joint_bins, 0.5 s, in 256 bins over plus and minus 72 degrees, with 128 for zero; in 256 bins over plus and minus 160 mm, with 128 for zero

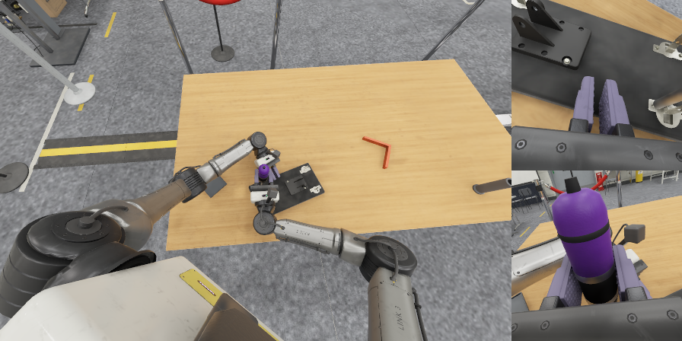R joints 55 10 -113 107 -48 -74 -75, 402 130 935, 81 59 3, 59 -81 0, 36. L joints 25 17 -27 68 88 -93 82, 468 104 795, -35 -82 -45, -92 40 0, 11. Torso joints 391. Base. Head 34 68. Camera 207 31 1515, 30 20 -93, 56 -83 0

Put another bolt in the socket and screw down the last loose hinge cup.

127 128 127 126 126 128 129 1 128 128 128 128 128 128 128 29 128 128 128 128 128 128
